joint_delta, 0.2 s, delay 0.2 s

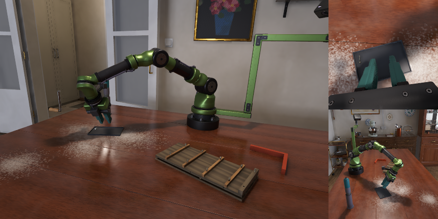R joints 40 60 -9 56 -50 107 -91, 288 -409 64, -55 -2 -84, -21 97 11, 28. Camera 1030 119 371, -91 -30 -27, -32 95 3

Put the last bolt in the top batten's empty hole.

R527626448307452569465500
